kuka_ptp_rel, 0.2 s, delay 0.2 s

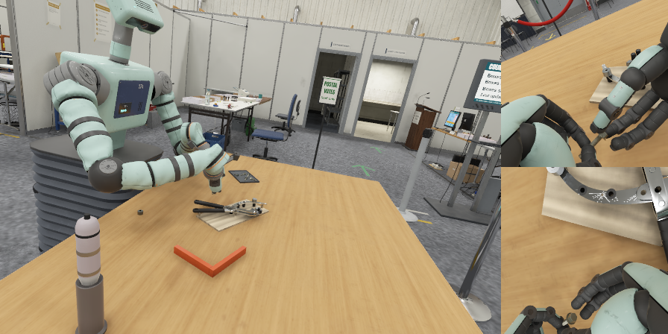R joints 48 33 -38 92 112 -94 138, 454 -8 70, -39 90 -21, 21 -14 -97, 19, tips 13 23 104, 20 55 105, 5 55 105. L joints 31 12 -42 119 34 -122 121, 444 18 56, 12 -32 -94, -93 -38 0, 0, tips 16 -34 90, 16 -45 91, 5 -38 53. Torso joints 205. Base. Camera 739 -945 449, -16 94 -30, 97 21 14

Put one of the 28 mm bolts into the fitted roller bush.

R: PTP_REL {A1 0.00, A2 -0.17, A3 -0.09, A4 -0.02, A5 -0.19, A6 0.10, A7 0.06}
R: GRIP(18.9)
R: SET_thumb({thumb_x 0.3, thumb_y 1.3, thumb_z 0.0})
R: SET_middle({middle_x 0.0, middle_y -1.0, middle_z -0.2})
